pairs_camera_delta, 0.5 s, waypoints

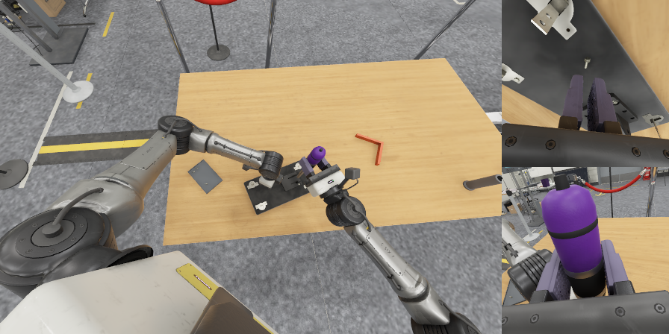R 180 -23 510, -44 -85 30, 90 -41 16, 36. L 82 62 730, 8 40 91, 48 -82 32, 10. Base. Head 34 68. Camera 1517, 0 -37 -93

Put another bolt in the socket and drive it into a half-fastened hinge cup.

R: position x=+0 y=+0 z=-1 grip=-36 | L: position x=-1 y=+8 z=+18 rotation rx=+0.5 ry=-1.4 rz=+0.5 grip=+1 | base forward=+0 left=+0 turn_left=+0.0
